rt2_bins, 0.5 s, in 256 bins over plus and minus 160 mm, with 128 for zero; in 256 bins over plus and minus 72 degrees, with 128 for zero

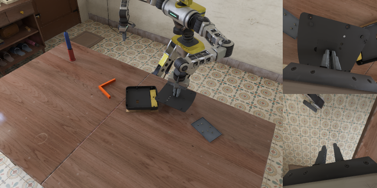R 373 -262 856, -1 0 -100, 68 73 0, 23. L 433 485 882, 1 1 -100, 46 -89 -1, 7. Base. Camera 1078 1127 1748, -38 -60 -70, -85 52 1

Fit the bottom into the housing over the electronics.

0 136 141 128 128 128 132 202 112 142 129 128 128 133 255 181 136 156
